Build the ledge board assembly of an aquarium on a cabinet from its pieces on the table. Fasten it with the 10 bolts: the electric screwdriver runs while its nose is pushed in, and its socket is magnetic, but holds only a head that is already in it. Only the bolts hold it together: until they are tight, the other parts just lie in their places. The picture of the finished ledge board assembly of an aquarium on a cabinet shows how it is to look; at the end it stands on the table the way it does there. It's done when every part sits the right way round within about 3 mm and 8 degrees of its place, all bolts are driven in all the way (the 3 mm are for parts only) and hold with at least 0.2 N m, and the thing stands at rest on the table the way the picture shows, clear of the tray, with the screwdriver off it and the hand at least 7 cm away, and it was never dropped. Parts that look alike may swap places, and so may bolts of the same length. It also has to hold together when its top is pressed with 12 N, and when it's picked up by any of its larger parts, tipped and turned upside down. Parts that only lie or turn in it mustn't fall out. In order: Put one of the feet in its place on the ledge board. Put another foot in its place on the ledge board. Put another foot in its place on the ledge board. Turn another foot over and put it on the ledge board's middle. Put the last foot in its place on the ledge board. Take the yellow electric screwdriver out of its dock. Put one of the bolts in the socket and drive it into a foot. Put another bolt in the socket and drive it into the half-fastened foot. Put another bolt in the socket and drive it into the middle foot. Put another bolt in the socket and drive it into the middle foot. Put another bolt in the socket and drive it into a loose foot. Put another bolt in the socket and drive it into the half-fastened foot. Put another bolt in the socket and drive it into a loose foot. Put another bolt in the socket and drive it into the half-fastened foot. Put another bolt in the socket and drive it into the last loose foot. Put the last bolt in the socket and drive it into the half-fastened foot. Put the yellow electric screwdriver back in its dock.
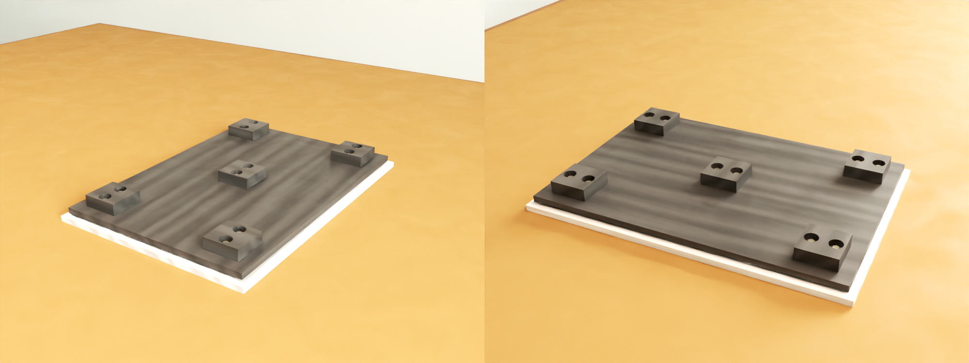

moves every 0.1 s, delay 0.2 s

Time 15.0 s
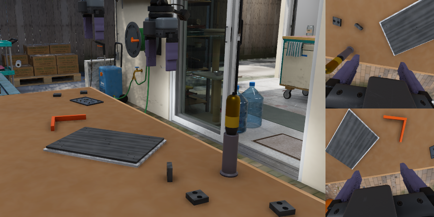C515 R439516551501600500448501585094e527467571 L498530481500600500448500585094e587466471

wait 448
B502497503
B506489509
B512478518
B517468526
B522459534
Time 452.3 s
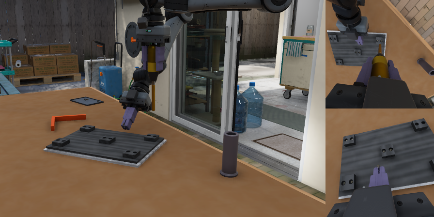C515 R468584518471563428407501538002e516492621 L490532512500600500589500455035e577482515

R503481503484500506500 L476500509500483500500
R503483502486500505500 L479501508500485500500
R501487502490500504500 L484500506500488501500
R501492502493500503500 L491499503500492501500
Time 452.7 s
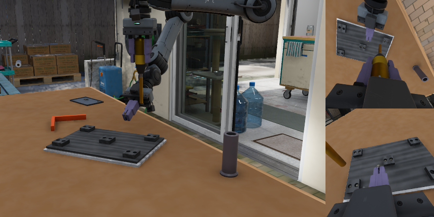C515 R469575520466541415407501538002e516491627 L478530516500600500598500482035e567488515

R501496501 L497499502
L499499501500499500500
R499500500
hold
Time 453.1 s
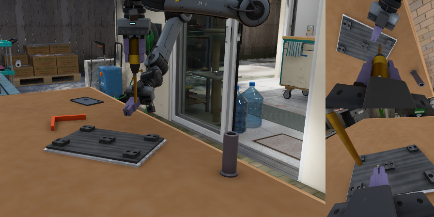C515 R469573520465537414407501538002e516491628 L477530517500600500599500487035e564490514

hold
hold
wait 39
L498500500500496500500
L495501501500491500500
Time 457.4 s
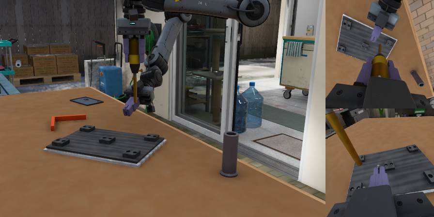C515 R469573520465537414407501538002e516491628 L477530517500600500599500487035e564490514

L492501502500488500500
L491501503500486500500
L491501504500484500500
L491502504500484500500
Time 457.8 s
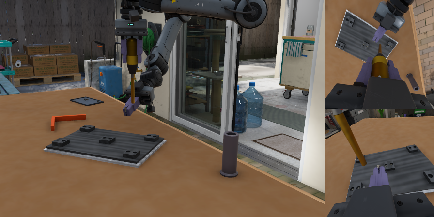C515 R469573520465537414407501538002e516491628 L473531518500600500600500507035e561491512

L491502503500485500500
L491502502500485500500
L493503502500488500500
L497505501499494500500
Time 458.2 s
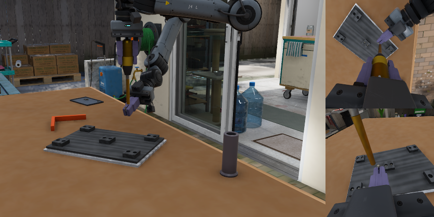C515 R469573520465537414407501538002e516491628 L469533519500600500595500530035e557493510

L500505500500498500500
L501503500500499500500
L500501501
L498500501
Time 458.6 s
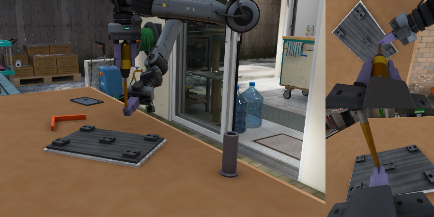C515 R469573520465537414407501538002e516491628 L469535520500600499594500534035e556494508

R500499500 L498500501
L498500500
L499500499
L500499498
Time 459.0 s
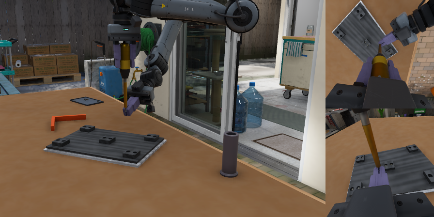C515 R469573520465537414407501538002e516491628 L469535520501600499594500534035e555494507

L501499498500501501500
L502499499500502500500
L502499499500502500500
L501500501499502500500
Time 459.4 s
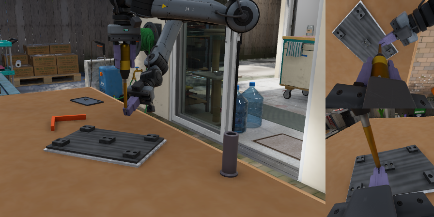C515 R469573520465537414407501538002e516491628 L469535519500600499594500533035e556494508

hold
L499500501500499499500
L499500500500497499500
L500500500500497500500
